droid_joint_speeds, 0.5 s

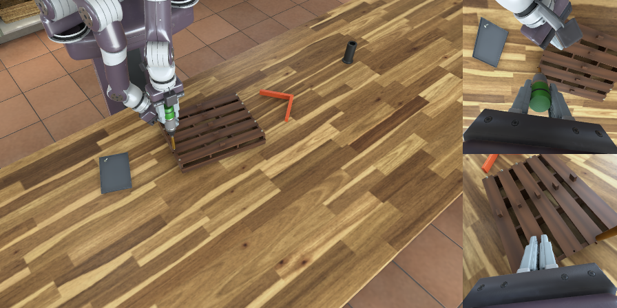R joints -17 31 79 81 140 50 -11, 318 6 61, 29 61 -74, 91 -42 1, 8. L joints -33 38 18 91 2 35 32, 413 -41 205, -3 0 -100, -1 100 0, 33. Torso joints 788. Base. Camera 1205 -315 1022, -54 34 -77, 52 85 1

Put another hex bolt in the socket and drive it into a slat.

[0.00, 0.00, 0.00, 0.00, 0.00, 0.00, 0.00, 0.90, 0.00, 0.02, 0.01, -0.01, 0.00, -0.01, 0.00, 1.00, 0.000, 0.000, 0.000, 0.000]
